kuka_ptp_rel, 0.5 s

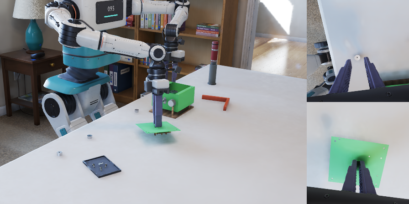R joints 85 40 -98 78 -101 77 -9, 574 -287 58, 12 -11 -99, 75 -64 16, 7. L joints 89 49 -106 123 -100 76 -15, 364 190 59, 0 0 -100, 100 0 0, 34. Torso joints 335. Camera 1226 -1449 615, -47 81 -34, 86 51 3

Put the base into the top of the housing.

R: PTP_REL {A1 6.36, A2 -4.17, A3 2.40, A4 3.44, A5 5.80, A6 8.45, A7 -26.72}
R: GRIP(0.0)
L: PTP_REL {A1 -0.01, A2 -0.03, A3 0.00, A4 -0.06, A5 0.02, A6 0.00, A7 -0.03}
